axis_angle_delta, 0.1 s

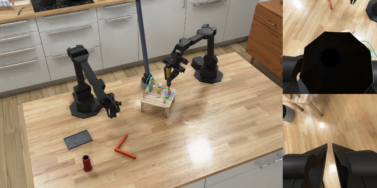R 287 -313 106, -26 48 -84, 89 -22 -40, 10. L 294 11 252, 14 -40 -91, -93 -36 2, 28. Camera 1589 -671 1310, -73 28 -63, 37 93 -1

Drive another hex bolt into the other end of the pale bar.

right position: 0.1 -4.3 -0.8; rotation: -0.66 -0.02 -0.76 11.4
left position: 0.2 0.3 -0.4; rotation: -0.02 0.23 -0.97 1.5; gripper: 2.3
